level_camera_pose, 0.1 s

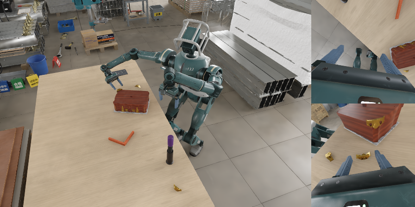R -348 1129 1572, 61 51 -61, -71 0 -71, 68. L 66 890 1061, 0 100 0, -76 0 65, 110. Base. Camera 1185, -1 65 76, 100 2 0
R413782643561551439429500429068 L516722515500600500424500565110 B500500500

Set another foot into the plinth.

R413786644560553441430500429068
